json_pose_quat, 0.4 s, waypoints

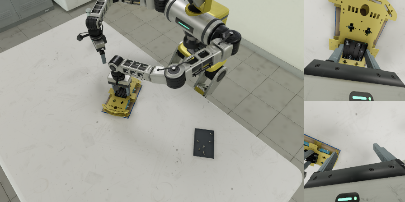R 428 -309 899, 0 -1 -100, -26 -97 0, 110. L 465 -75 818, 0 1 -100, 54 -84 -1, 63. Base. Camera 858 651 1822, -38 -46 -80, -76 65 -1
{"right": {"position": [0.428, -0.309, 0.899], "rotation": [0.002, 0.991, -0.132, 0.001], "gripper": 0.110}, "left": {"position": [0.465, -0.075, 0.818], "rotation": [0.004, -0.959, -0.284, 0.001], "gripper": 0.063}, "base": [0.000, 0.000, 0.000]}

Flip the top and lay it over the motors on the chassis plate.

{"right": {"position": [0.429, -0.309, 0.898]}, "left": {"position": [0.466, -0.075, 0.816], "gripper": 0.078}}
